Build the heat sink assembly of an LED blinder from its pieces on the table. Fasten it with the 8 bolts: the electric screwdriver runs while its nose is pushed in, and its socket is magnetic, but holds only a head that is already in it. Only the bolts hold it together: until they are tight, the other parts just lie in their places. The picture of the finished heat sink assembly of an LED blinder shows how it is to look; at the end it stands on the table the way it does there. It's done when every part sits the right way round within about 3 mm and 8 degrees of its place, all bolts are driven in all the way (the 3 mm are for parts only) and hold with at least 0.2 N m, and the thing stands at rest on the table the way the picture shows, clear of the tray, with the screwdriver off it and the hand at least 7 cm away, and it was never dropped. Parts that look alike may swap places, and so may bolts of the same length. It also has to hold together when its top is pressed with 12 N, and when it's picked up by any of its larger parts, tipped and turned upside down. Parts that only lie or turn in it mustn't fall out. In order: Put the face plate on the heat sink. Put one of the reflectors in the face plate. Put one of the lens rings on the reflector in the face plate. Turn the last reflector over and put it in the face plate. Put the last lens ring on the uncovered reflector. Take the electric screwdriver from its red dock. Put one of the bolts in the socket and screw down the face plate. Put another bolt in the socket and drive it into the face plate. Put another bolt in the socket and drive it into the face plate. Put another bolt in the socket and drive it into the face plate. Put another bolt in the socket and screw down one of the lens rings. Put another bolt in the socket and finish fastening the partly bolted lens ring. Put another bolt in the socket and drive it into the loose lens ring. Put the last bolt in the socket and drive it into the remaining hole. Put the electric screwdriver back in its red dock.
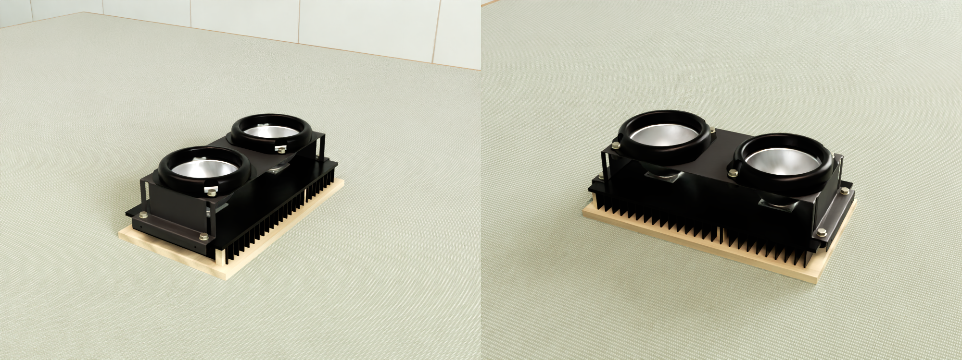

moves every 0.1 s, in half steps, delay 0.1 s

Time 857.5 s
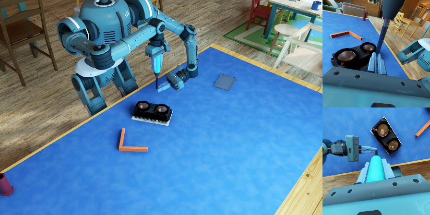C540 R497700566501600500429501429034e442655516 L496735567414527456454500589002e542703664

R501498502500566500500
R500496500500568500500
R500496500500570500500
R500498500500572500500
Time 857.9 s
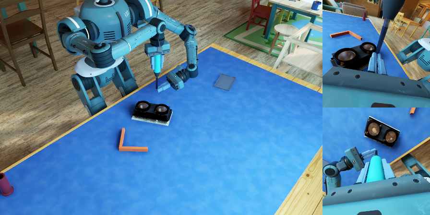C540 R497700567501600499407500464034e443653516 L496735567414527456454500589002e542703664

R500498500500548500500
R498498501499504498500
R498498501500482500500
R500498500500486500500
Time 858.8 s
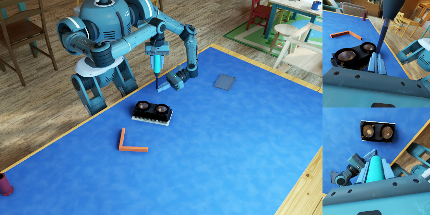C540 R496700567500600498400500494034e443653516 L496735567414527456454500589001e542703664

hold
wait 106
L500500500500500500508
hold
hold
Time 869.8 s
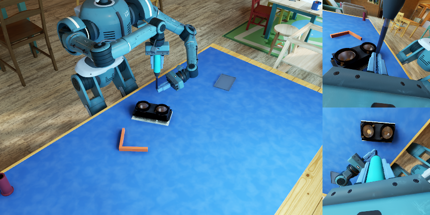C540 R496700567500600498400500495034e443653516 L496735567414527456454500589008e542703664

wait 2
R500494500 L503500501
R500488500 L506498504
R500474500 L514488508
R498460501 L519474510
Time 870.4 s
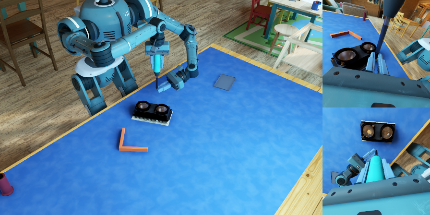C540 R496699567500600498400500495034e443652516 L497735567414527456454500589009e542702664

R483458489 L509462496502498495500
R460466468 L493458471505496490491
R439486448e434494457 L474484448508494486500
R429506437 L461526438509494486500
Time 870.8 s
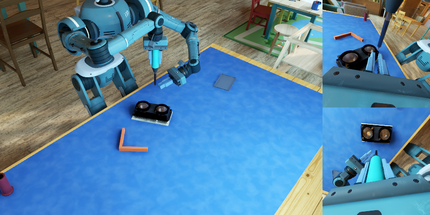C540 R493692564501600498400501495034e439649514 L499728566416531455453500588005e544699665

R426528436 L462558446506496489500
R429540439 L472568460503496492500
R436552445 L482562477502496495500
R446560454 L494544490
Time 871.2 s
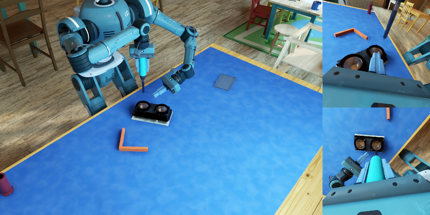C540 R478697551501600498400501495034e421653504 L491737555420539454450500587000e543701653

R463560469 L499524498501500497500
R482552486 L500508500
R496538495 L500502500
R502522499
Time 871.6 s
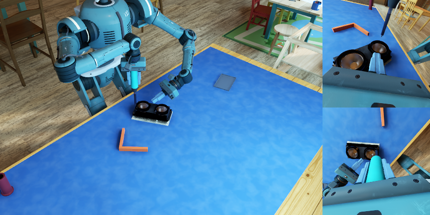C540 R470708544501600499400501495034e410660500 L490743553421541454450500586000e541704652

R503508501
hold
hold
hold
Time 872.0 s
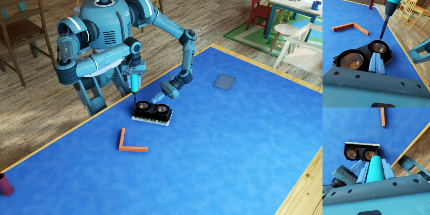C540 R470712544501600498400500495034e410662500 L490744553421541454450500586000e541704652

hold
R500498500
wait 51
R503500501
R503500503 L501502502
R503502503
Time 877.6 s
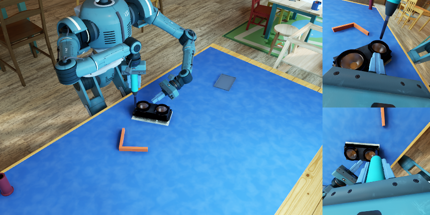C540 R470712544501600498400500495034e410662500 L490744553421541454449500586000e541704652

L500504500
R500502500 L500506500e501496497
L500506500
R499502498
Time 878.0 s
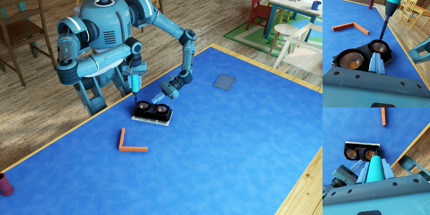C540 R470713544501600498400500495034e411662500 L490745554421541454450500586000e541704651

R499502498 L500504500
R500502500 L500504500
R500502500 L500506500
L500506500
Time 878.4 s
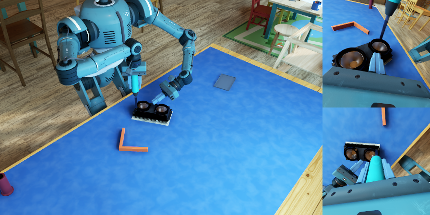C540 R470714544501600499400501495034e410663500 L491745554421541454449500586000e541704651

R500500500 L498508501
hold
hold
L501508502
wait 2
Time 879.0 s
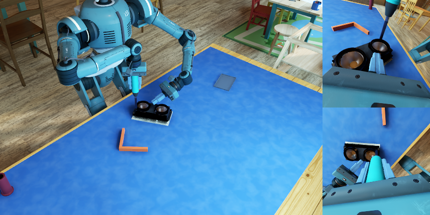C540 R470714544501600498400501495034e410663500 L490746553421541454450500586000e541704651

hold
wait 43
R502500499
R503504497
R503508497
